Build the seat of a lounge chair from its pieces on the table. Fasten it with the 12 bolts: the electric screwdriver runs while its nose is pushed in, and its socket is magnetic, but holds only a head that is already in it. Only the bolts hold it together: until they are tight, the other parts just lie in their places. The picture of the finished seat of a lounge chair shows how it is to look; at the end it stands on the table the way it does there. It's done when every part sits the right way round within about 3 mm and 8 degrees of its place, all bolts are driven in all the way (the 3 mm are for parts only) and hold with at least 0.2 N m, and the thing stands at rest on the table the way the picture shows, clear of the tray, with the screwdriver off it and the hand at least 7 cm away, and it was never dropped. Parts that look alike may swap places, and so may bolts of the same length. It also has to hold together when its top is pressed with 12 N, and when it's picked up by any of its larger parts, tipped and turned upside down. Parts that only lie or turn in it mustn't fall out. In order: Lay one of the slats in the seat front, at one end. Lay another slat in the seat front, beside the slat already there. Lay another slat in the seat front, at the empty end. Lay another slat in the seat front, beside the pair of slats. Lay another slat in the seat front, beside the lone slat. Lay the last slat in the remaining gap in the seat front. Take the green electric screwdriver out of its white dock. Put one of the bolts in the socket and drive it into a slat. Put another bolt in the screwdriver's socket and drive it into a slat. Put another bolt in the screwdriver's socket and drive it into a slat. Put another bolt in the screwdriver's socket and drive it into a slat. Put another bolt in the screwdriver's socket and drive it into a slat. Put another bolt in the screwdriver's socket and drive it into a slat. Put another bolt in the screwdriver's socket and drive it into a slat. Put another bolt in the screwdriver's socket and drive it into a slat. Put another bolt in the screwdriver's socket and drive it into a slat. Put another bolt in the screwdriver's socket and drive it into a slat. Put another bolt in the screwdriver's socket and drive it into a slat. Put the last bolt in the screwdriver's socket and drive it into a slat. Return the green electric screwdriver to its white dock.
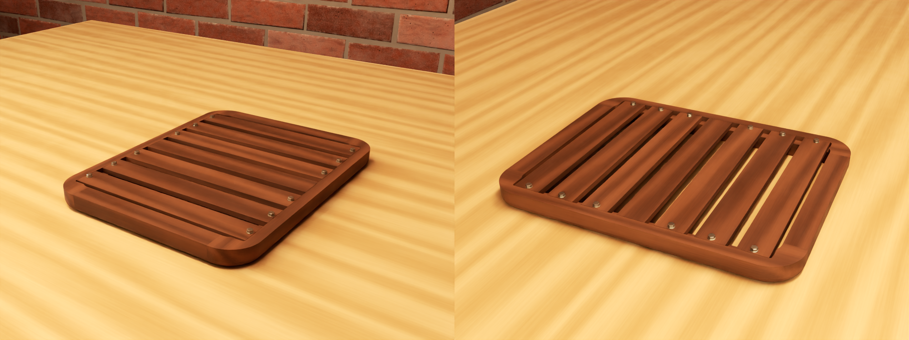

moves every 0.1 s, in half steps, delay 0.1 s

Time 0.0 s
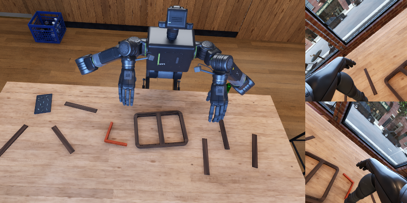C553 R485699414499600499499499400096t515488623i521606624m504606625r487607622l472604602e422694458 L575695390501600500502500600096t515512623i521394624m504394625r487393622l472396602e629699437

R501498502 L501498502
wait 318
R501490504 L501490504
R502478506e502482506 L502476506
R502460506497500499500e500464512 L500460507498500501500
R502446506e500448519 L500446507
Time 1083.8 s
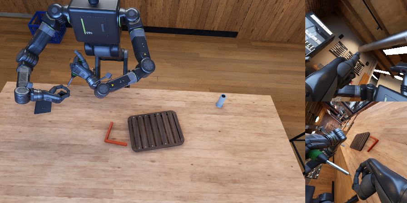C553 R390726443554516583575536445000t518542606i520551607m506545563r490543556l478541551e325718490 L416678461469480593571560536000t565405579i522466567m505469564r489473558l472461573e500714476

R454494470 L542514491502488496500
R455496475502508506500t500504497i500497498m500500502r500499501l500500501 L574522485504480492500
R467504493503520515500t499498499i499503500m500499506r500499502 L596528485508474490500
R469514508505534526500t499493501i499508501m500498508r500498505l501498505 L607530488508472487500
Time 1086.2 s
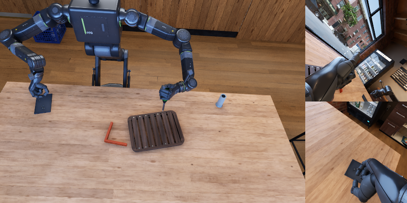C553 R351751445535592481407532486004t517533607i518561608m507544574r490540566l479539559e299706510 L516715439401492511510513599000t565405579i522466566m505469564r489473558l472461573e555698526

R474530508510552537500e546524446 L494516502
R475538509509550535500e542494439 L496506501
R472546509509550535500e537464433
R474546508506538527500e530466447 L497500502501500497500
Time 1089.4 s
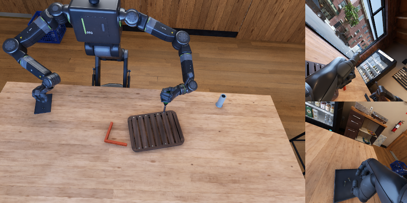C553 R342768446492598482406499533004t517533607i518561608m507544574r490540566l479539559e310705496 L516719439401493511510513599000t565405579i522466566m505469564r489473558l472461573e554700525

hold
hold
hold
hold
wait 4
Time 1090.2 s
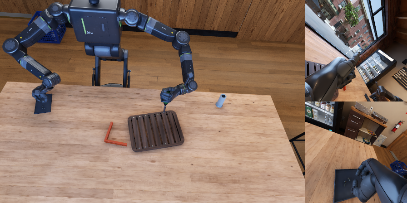C553 R342768446492598482406499533004t517533607i518561608m507544574r490540566l479539559e310705496 L516719439401493511510513599000t565405579i522466566m505469564r489473558l472461573e554700525

hold
hold
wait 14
L497498502
L498502504
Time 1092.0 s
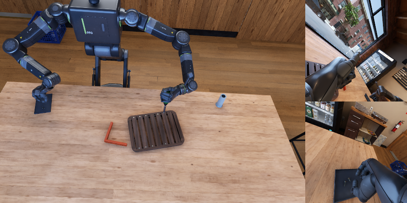C553 R342768446492598482406499533004t517533607i518561608m507544574r490540566l479539559e310705496 L516719439401493511510513599000t565405579i522466566m505469564r489473558l472461573e554700525

L499504503
L499502503
L498500501
L497500502
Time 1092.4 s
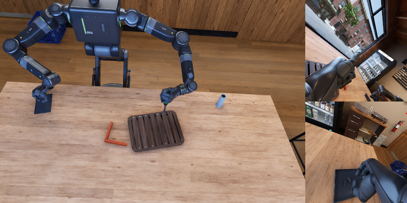C553 R342768446492598482406499533004t517533607i518561608m507544574r490540566l479539559e310705496 L516720439401493511510513599000t565405579i522466566m505469564r489473558l472461573e554700525

L497500502
L499500503
L499500503
hold
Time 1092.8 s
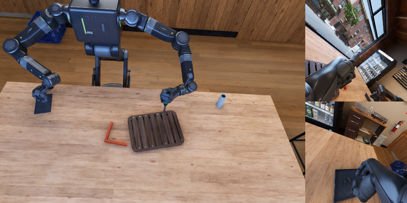C553 R342768446492598482406499533004t517533607i518561608m507544574r490540566l479539559e310705496 L516721439401493511510513599000t565405579i522466566m505469564r489473558l472461573e554701525

hold
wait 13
L498500501
L498508501
L497516502
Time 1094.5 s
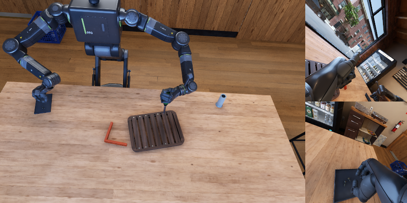C553 R342768446492598482406499533004t517533607i518561608m507544574r490540566l479539559e310705496 L516722439401493511510513599000t565405579i522466566m505469564r489473558l472461573e553701524

L497518502
L498520501
L498520501
hold
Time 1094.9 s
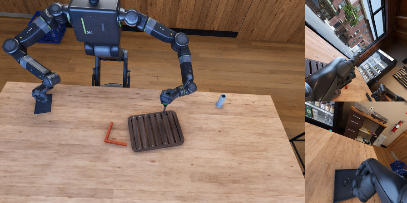C553 R342768446492598482406499533004t517533607i518561608m507544574r490540566l479539559e310705496 L516724440401493512511513599000t565405579i522466566m505469564r489473558l472461573e553702524

L500514500
hold
hold
hold
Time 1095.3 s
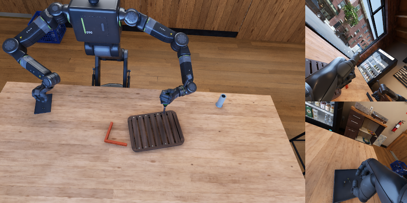C553 R341768446493598482406499533004t517533607i518561608m507544574r490540566l479539559e310705496 L516724440401494512511514599000t565405579i522466566m505469564r489473558l473461573e553702524

hold
L502514499
hold
hold
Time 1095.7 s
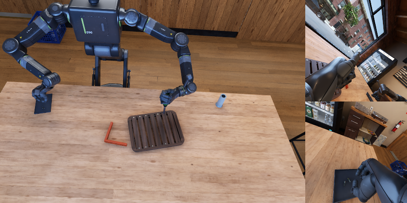C553 R341768446493598482406499533004t517533607i518561608m507544574r490540566l479539559e310705496 L516724440401494511511513599000t565405579i522466566m505469564r489473558l473461573e553703523

hold
hold
hold
L500514500
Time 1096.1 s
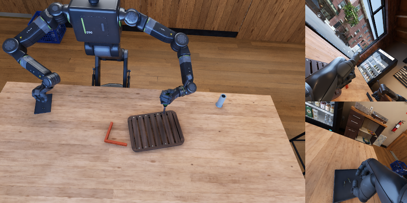C553 R341768446493598482406499533004t517533607i518561608m507544574r490540566l479539559e310705496 L516724439401494511511513599000t565405579i522466566m505469564r489473558l473461573e553703523

hold
hold
hold
hold
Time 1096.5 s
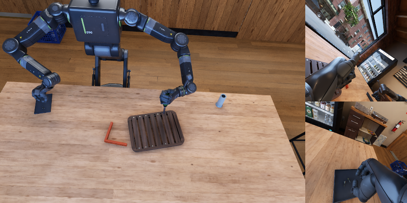C553 R341768446493598482406499533004t517533607i518561608m507544574r490540566l479539559e310705496 L516725440401494511511513599000t565405579i522466566m505469564r489473558l473461573e553703523

hold
L502514499
hold
hold
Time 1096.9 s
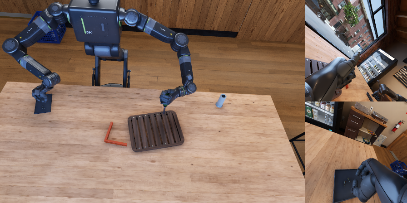C553 R341768446493598482406499533004t517533607i518561608m507544574r490540566l479539559e310705496 L516725439401494511511513599000t565405579i522466566m505469564r489473558l473461573e553703523

hold
hold
L501514502
hold
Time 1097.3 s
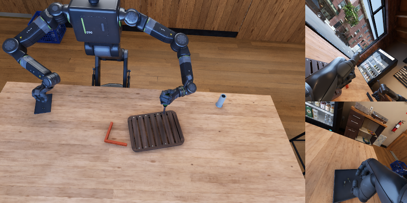C553 R341768446493598482406499533004t517533607i518561608m507544574r490540566l479539559e310705496 L516725439401494511511513599000t565405579i522466566m505469564r489473558l473461573e553703523

hold
hold
hold
hold
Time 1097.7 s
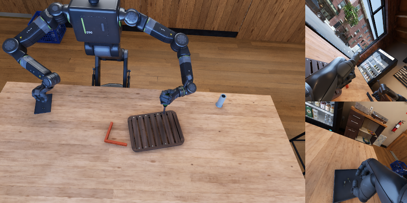C553 R341768446493598482406499533004t517533607i518561608m507544574r490540566l479539559e310705496 L516725440401494511511514599000t565405579i522466566m505469564r489473558l473461573e553703523

hold
hold
L502514499r500498495
hold
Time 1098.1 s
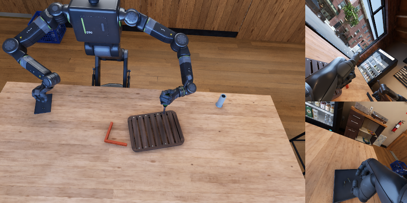C553 R341768446493598482406499533004t517533607i518561608m507544574r490540566l479539559e310705496 L516725439401494511510514599000t565405579i522466567m505469564r489472559l472461573e553703523

hold
L500512500
hold
hold
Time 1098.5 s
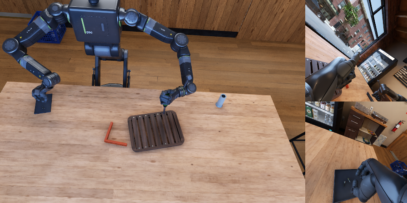C553 R341768446493598482406499533004t517533607i518561608m507544574r490540566l479539559e310705496 L516725439401494511511514599000t565405579i522466566m505469564r489473558l473461573e553703523

L502514499
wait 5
Le491532508
hold
L501514502501500502500
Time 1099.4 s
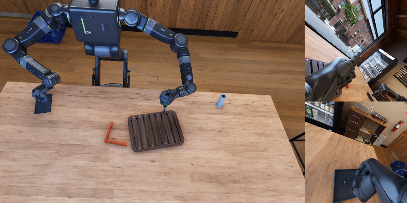C553 R341768446493598482405499533004t517533607i518561608m507544574r490540566l479539559e310706496 L516725439401494511511513599000t565406579i522466566m505469564r489473558l473461573e552706525

L501514502
hold
hold
hold
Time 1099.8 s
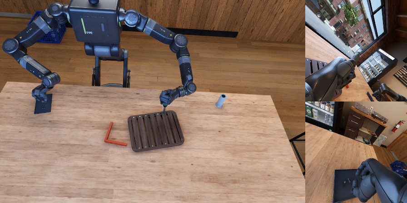C553 R341767446493598482406499533004t517533607i518561608m507544574r490540566l479539559e310706496 L516725440401495512511514598000t565406579i522466566m505469564r489473558l473461573e552706525

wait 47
L502512499
L502508499
L503504505499500503500
L510502515492500505500
L516500528485500510500
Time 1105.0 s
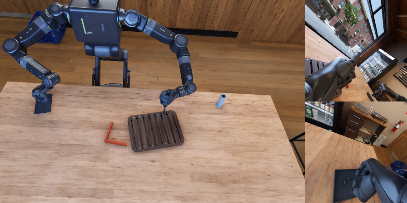C553 R341768446492598482406499533004t517533607i518561608m507544574r490540566l479539559e310706496 L516725440401494512511514598000t565406579i522466566m505469564r489473558l473461573e552706525

L522504541475500514500
R500500500 L526506550471500514500
R499504498 L525510553469500515500
R498508497 L522514552468500516500
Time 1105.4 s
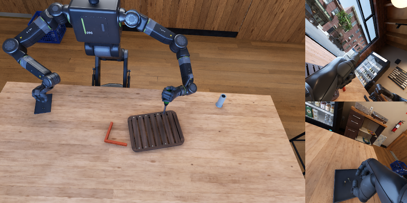C553 R342768446492598482406499533004t517533607i518561608m507544574r490540566l479539559e310706496 L520725447402488513509529595000t565406579i522466566m505469564r489473558l472461573e552708527

R496514498 L520518549467500515500
R497516495 L516518542473502513500
R497518495498500501500 L509510525484502508500m500496494
R497516495 L503500508
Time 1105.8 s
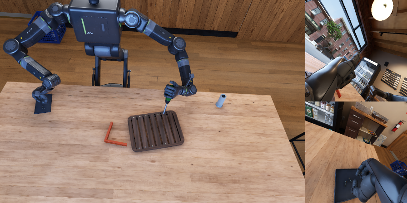C553 R341770446492598482406499533004t517533607i518561608m507544574r490540566l479539559e310707496 L525727458403481516505550586000t565406579i522467566m505469564r489473558l472461573e549714528

R497518495 L497492499
R497516495 L496486498
R497514495 L496474498
R498512497e504498495 L496462501l500500497
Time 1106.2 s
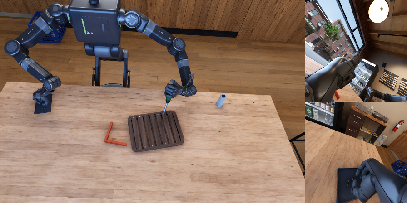C553 R341774444492598481406498533004t517533607i518561608m507544574r490540566l479539559e311708495 L525726458403480517504551586000t565405579i522467566m505469564r489473558l473461573e550713529

R497516499 L497456502m500496494
R497516502 L499456503
R498518504 L499462503
R499514503 L498472501
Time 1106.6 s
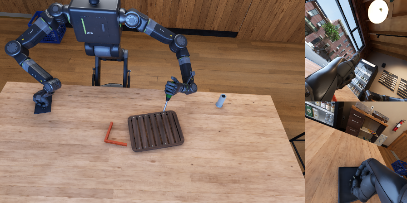C553 R341777444492598481406498533004t517533607i518561608m507544574r490540566l479539559e312709495 L525718458404480517504551586000t565406579i522467566m505470563r489473558l473461573e553708531

hold
hold
hold
Rt500502501i500497501
Rt500501500i500498500m500500499
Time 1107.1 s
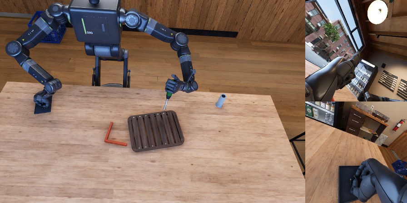C553 R341777444492598481406499533003t518534606i518560608m507544574r490540566l479539559e312709495 L525716458404480517504551586000t565406579i522467566m505470563r489473558l473461573e553707532

R497508502t500504498i500496498m500500497r500500498l500500498
Rt500506497i501495497r500500497
Rm500500497l501500497
Rt500503500i500498500m500500497r500500497
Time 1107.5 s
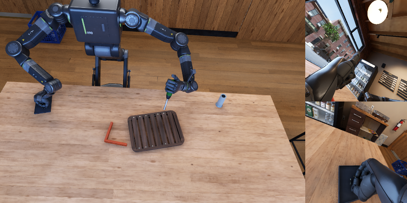C553 R341778444492598481406499533000t518540603i519555605m507544571r490540563l479539557e312709495 L525716458404480517504551586000t565405579i522467566m505470563r489473558l473461573e553707532

R497504499i500499501m500500497r500500497l501501498
Rt500501501i500498501m500500497r500500497l500500498
R497502499t500502500m500500497r500500497l500500498
R497496499i500497500m500500497l500500498
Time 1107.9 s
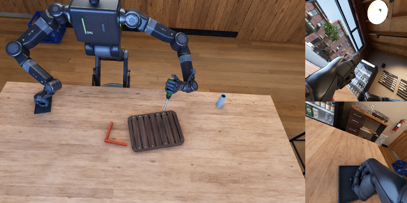C553 R341778444492598481406498533000t518540604i519554605m507544567r490540560l479540554e312709495 L525716458404480517504551586000t565406579i522467566m505470563r489473558l473461573e553707532

R497492499t500503500m500500497r500501497l500501498
R497486499i501497499m500500497l500501498
R498480501t501504499i501496499m500501498
R498476501i501496498r499501499l500501499
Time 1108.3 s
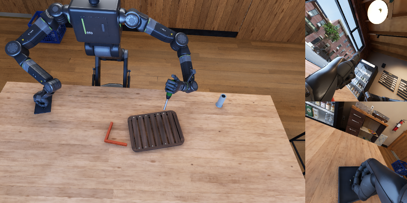C553 R340776444492598481406498533000t518541605i519554606m507544564r491541557l479541552e312709495 L525716457404480517504551586000t565405579i522467566m505470563r489473558l473461573e553707532

R498480501t500505498i500495498m500501499
R498488501r499501499
Rr500502499
Rt501505497i501495497
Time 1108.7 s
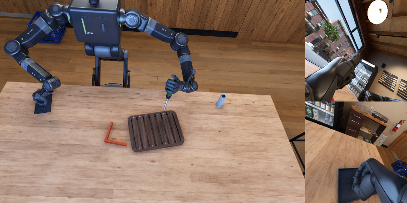C553 R340773444492598481406498533000t518541605i519554607m507545563r490542556l478541551e311707495 L525716458404480517504551586000t565405579i522467566m505470563r489473558l473461573e553707532

hold
hold
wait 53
Rt501505498
hold
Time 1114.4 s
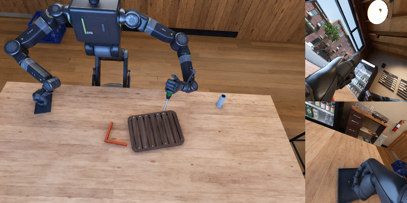C553 R340773444492598481406498533000t518541605i519554607m507545562r490543556l478541551e311707495 L525716457404480517504551586000t565405579i522467566m505470563r489473558l473461573e553707532

hold
hold
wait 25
R498488501 L489490502499502498500
R498466501 L469474501499504498500
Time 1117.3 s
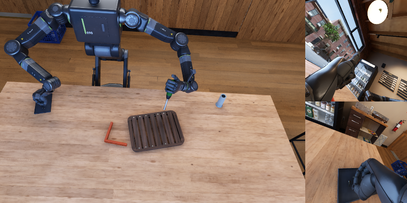C553 R340773444492598481406498533000t518541606i519554607m507545562r490543556l478541551e311707495 L524716458404480517505551586000t565405579i522467566m505470563r489473558l473461573e553707532

R500448500498496497500 L444462498499510498500
R503444501496490493500e478468507 L418456499500516500500
R507448500495482489500 L402458500500518500500
R510454501494478487500 L396460499500520500500
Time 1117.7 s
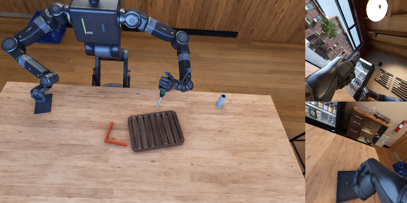C553 R342763444497598479404503527000t518541606i519554607m507545562r490543556l478541551e307702497 L511709457406479526512551585000t565405579i522467566m505470563r489473558l473461573e554704532

R510462501493478486500 L396462499500520500500
R510472501493478486500 L396462501502520499500
R511480498493478486500 L395462504502520499500
R511484498493478486500 L392460504500520500500
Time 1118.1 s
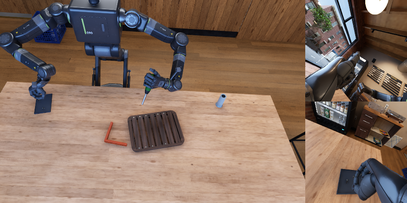C553 R344757444508597475402512513000t518541606i519554607m507545562r490543556l478541551e303699500 L494703458410478538523550584000t565405579i522467566m505470563r489473558l473461572e553706529

R509486499493480486500 L390458500500520500500
R510488501493480486500 L392458499500520500500
R511488502493478486500 L393460501500520500500m500496494
R510488501493478486500 L394462502502520499500
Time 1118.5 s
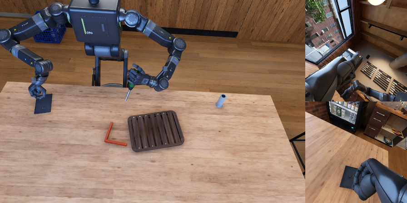C553 R348754444523593472403523496000t518541606i519554607m507545562r490543556l478541551e298696506 L471694459417477552536550579000t565405579i522467566m505470563r489473558l473461572e548712520

R508488502493478486500 L396464501502520499500
R510490501493478486500 L396464499500518500500
R510490501491478487500 L395462497500518500500
R510490501491478487500 L392456499500520500500
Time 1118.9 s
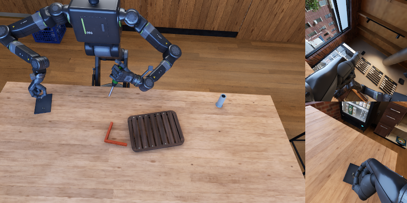C553 R350752444536589472407531480000t518541606i519554607m507545562r490543556l478541551e295694512 L451688459425476562546549574000t565405579i522467566m505470563r489473558l473461572e539717508

R510488501493478486500 L390454500500520500500
R512488500493478486500 L389458499501520502500
R512490500493480486500 L391462497502520499500
R512490497493478486500 L392466499502520499500
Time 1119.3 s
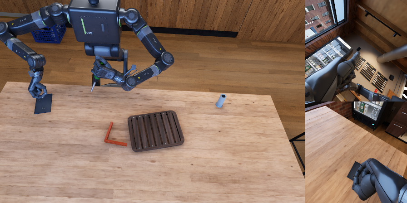C553 R353750444548584474414538465000t518541606i519554607m507545562r490543556l478541551e292693517 L430680459436475572556549567000t565405579i522467566m505470563r489473558l473461572e526718493

R511488498493478486500 L392466499500518500500
R511486498491478487500 L394468498501518502500
R512486500491480487500 L402466497500518500500
R514488500493478486500 L421472499500514500500
